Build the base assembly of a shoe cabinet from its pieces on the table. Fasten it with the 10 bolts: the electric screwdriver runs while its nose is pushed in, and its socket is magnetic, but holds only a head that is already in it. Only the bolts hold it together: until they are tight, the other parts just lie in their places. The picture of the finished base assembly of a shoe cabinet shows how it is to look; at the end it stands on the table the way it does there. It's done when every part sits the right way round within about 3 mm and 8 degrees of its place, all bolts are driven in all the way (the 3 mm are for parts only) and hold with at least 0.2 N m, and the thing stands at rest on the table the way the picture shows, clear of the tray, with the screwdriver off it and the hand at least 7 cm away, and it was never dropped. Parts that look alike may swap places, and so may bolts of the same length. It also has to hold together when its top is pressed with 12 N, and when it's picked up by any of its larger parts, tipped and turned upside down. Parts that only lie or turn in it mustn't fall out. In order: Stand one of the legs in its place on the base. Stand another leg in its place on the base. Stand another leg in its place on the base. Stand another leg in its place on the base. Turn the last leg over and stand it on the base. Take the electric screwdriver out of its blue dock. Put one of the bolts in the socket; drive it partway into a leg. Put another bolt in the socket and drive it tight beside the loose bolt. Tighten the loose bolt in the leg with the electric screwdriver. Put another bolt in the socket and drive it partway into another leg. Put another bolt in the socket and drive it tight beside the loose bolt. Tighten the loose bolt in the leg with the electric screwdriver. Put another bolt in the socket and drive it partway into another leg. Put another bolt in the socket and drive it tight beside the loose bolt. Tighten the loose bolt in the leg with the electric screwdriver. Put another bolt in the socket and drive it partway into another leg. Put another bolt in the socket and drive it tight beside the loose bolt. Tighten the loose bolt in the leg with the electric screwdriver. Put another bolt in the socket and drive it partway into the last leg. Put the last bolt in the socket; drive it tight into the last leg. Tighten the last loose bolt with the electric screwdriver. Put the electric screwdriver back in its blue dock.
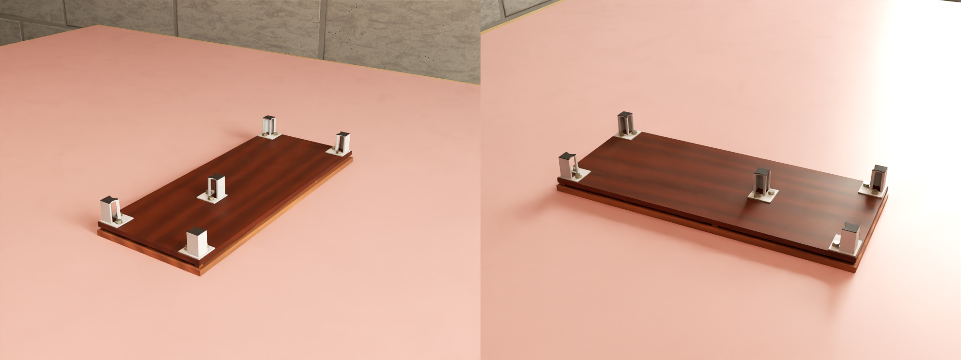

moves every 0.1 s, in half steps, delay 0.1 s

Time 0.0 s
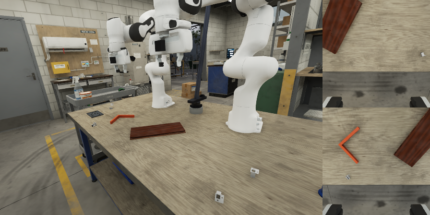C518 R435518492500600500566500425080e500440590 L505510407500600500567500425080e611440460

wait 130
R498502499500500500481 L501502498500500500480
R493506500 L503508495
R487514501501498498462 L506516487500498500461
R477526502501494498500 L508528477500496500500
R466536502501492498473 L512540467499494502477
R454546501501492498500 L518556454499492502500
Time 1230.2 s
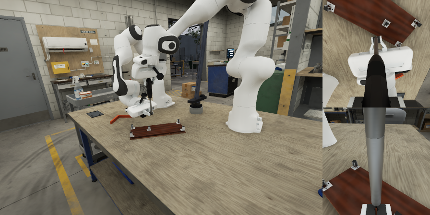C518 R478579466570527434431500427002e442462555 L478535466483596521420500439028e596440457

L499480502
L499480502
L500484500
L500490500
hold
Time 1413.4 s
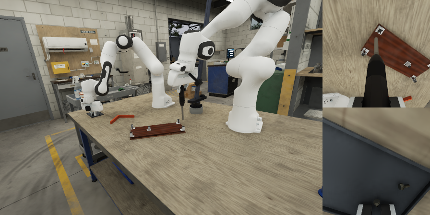C518 R353603547500600500591500459006e425469579 L522546455484597516426499433028e635445467

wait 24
R500500500500500500495
hold
hold
hold
hold
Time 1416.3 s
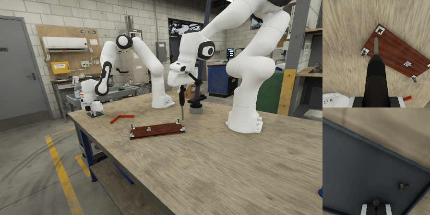C518 R353603547500600500591500459002e425469579 L522546455484597516426499433028e635445467

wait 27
R500496500
R500486500 L500500500
R502476497503502499500
R514468490504508498500 L500500500501500498500
R530466479508514495500
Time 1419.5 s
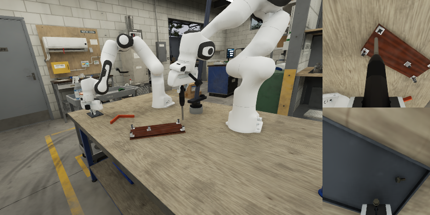C518 R353600547500600501591500458002e427467579 L522546455484597517426499433028e635445467

R548466469514522493500
R567470460519528489500
R584476452523536484500
R594482447523542479500
R602488442522544476500
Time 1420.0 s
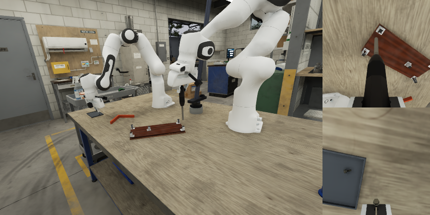C518 R372592536514598515574500433002e438459570 L522546455485597517426500433028e634445467

R603488440521542475500
R600488438519542474500
R597486439517544473500
R599486440515544469500
R601486437512544467500 L497496501
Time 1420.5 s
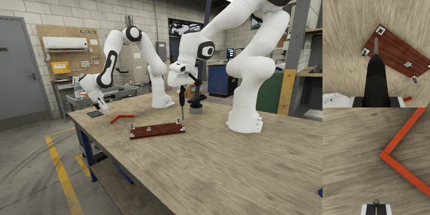C518 R398588520542589519542500409002e442457563 L522546455484597517426500433028e634445467

R599488435509544468500 L491494503502502501500
R600488434506544468500 L477488506502504501500
R599486435505544467500 L459480512502506501500
R597486434502546468500 L443470515500508500500
R597488434497546467500 L425462520502512501500
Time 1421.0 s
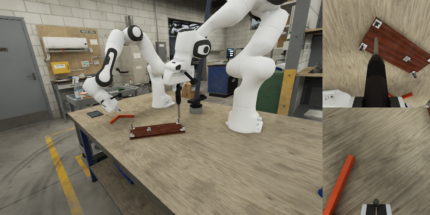C518 R424585504569573502502500400002e444458560 L514542458485597518423500436028e628443465

R597488434495546468500 L411456523502514501500
R597486434495544468500 L403454525502514501500
R597486434492544468500 L403452525502512504500
R597488434489546469500 L407456523502512504500
R595488435486546470500 L416464519502512504500
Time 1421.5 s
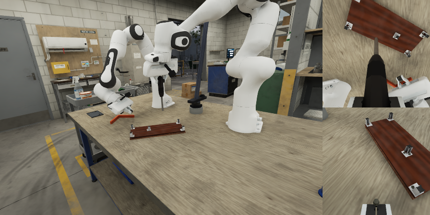C518 R447582488580553472467500406002e445457560 L492532463486597521416500445028e611440461

R595486435484544473500e498504496 L431478518502510501500
R592488436485542476500 L451492513502508501500
R584490440486536481500 L470506509
R570494447488526485500 L485512505501502503500
R553496458492516490500 L493512503
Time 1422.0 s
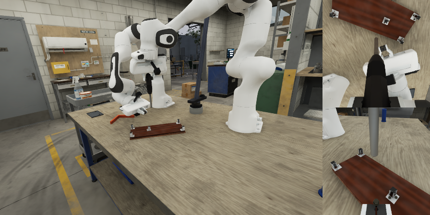C518 R470579472573531439436500423002e446458557 L478529467488597523413500451028e597440457

R538498470496510495500 L499510502
R526502479
R513504487
hold
R501500498
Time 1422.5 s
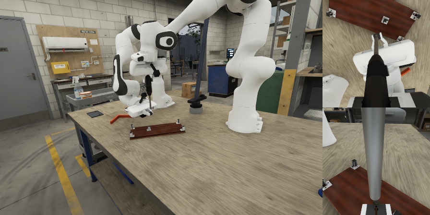C518 R478579466570528434431500427002e445460553 L478531467487596523413500452028e596440457

hold
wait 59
L499504497
L500514496501500498500
L502520494
L500512496
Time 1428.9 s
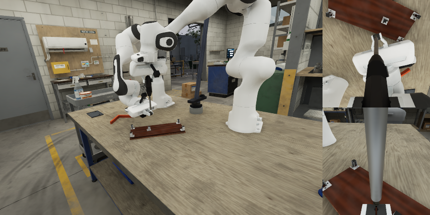C518 R478579466570528434431500427002e445460553 L478533466488596523413500452028e594440456

hold
hold
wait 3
L500500500
hold
hold
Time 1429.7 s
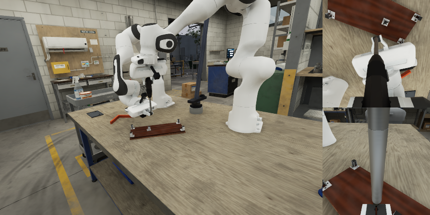C518 R478579466570528434431500427002e445460553 L478534466488596523413500451028e594440456

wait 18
L500500500
L500502500
L500504500
hold
L500500500
L500500500
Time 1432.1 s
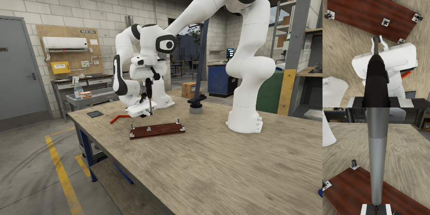C518 R478579466570528434431500427002e445460553 L478535466488596523413500452028e594440456

hold
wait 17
L500500500500498500500
L500500500500488500500
L500500500500474500500
L500500500500462500500
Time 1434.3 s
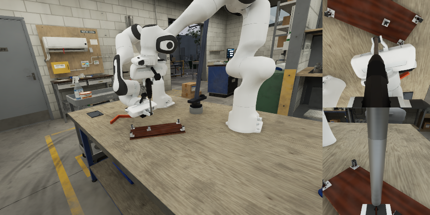C518 R478579466570528434431500427002e445460553 L478535466486596522418501443028e594440456

L500500500500454500500
L500498500500448500500
L500498500500446500500
L500498500500444500500
L500498500500444500500
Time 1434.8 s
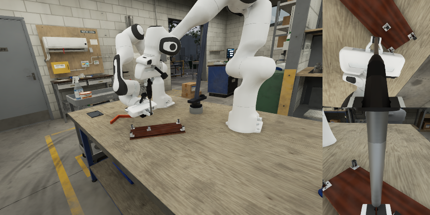C518 R478579466570528434431500427002e445460553 L478536466477596513453500412028e597440458

L500498500500444500500
L500498500501444498500
L500498500503444499500
L500498500501450498500
hold
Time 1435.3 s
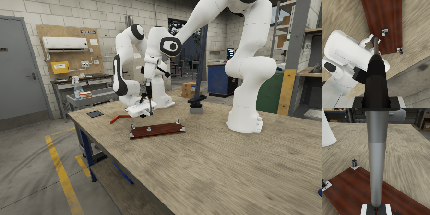C518 R478579466570527434431500427001e445460553 L478536466474597500502500400028e598440460

L500496500503502499500
L501498503502530501500
L501498503500548500500
L501498503502556501500
L500498500503556499500
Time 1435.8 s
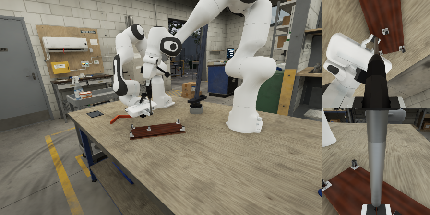C518 R478579466570528434431500427001e445460553 L478536466474596506480500402028e598440460

L500496500501556498500
L500498500502558501500
L502498501502558501500
L500498500500558500500
L500498500500556500500
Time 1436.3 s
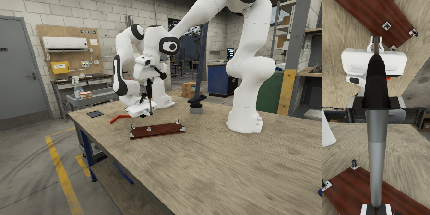C518 R478579466570527434431500427002e445460553 L478536466481596518433500426028e596440457

L500498500500550500500
L500498500500530500500
hold
hold
hold
hold
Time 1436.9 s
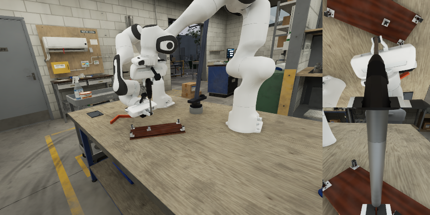C518 R478579466570528434431500427002e445460553 L478536466487596523414500448028e594440456

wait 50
R500500500498500499514 L500496500502500501500
R500500500498500499512
R500502500500500500500
hold
R500500500
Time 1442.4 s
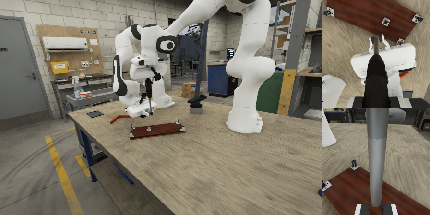C518 R478580466570527434431500427014e445460553 L478535466486596524414500448028e594440456

R495500504 L501492498
R493502507502500501500 L506486499
R497506505504498505500 L517478492500498500500
R509510501510496511500 L533478486498496499500
R526518493515492517500 L554478475499492502500
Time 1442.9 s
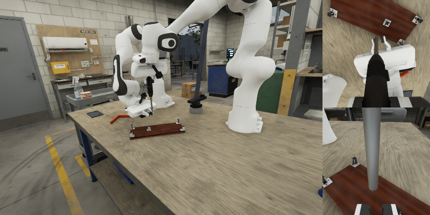C518 R477581467570530435432500427014e445460553 L480532465486596523415500447028e597440457

R540524483521490523500 L573484469498490499500
R560528470525486531500 L589488462498488499500
R573532461529486536500 L598494459498488499500
R570536462525486535500 L600502460500488500500e601520532
R557540468521490530500 L594514465499488497500
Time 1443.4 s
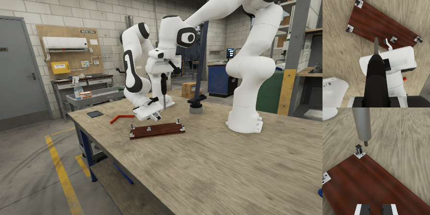C518 R491588460565558452440500420014e454460545 L501529456483596521421499439028e618440462

R539540477515494521500 L578532472499490497500
R527536484509496515500 L559548479498494499500
R510530492 L538564489498496499500
R505522496502500504500 L520572494
R498516499 L509566497
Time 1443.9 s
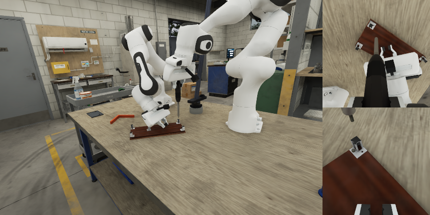C518 R498597456558571461445500417014e460466534 L517541451482596519425499434028e633445466

R502508501 L502550497
R501508503 L501532498
R501508503 L502520501
R502510501 L500508500
R502510501
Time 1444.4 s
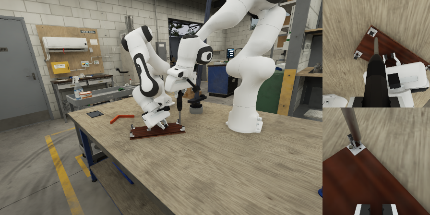C518 R498598456557572461445499417014e459467533 L518552450482597519425499434028e625442463

R501512503500500496500
hold
hold
R501510503
hold
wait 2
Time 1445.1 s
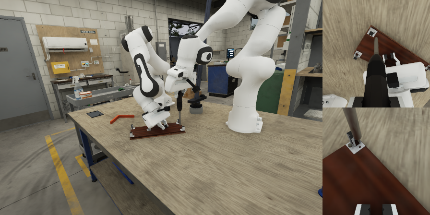C518 R498599456555573461445497417014e460468532 L518552450482597519425499434028e625442463

hold
hold
hold
hold
hold
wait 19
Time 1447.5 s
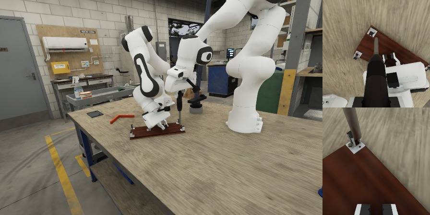C518 R498599456555573461445497417014e460468532 L518552450482597519425499434028e625442463

hold
hold
hold
hold
hold
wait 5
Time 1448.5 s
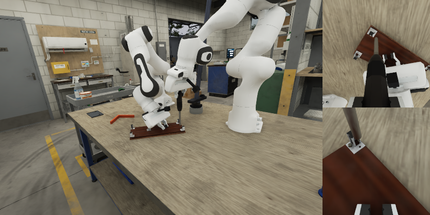C518 R498599456555573461445497417014e460468532 L518552450482597519425499434028e625442463

hold
hold
hold
hold
hold
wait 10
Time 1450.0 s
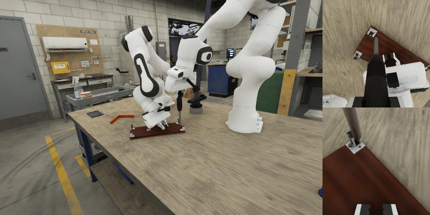C518 R498599456555573461445497417014e460468532 L518552450482597519425499434028e625442463

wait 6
L500500500
L500510500501500498500
L501524498500500496500
L502530497500500496500
L502520497499500497500
hold
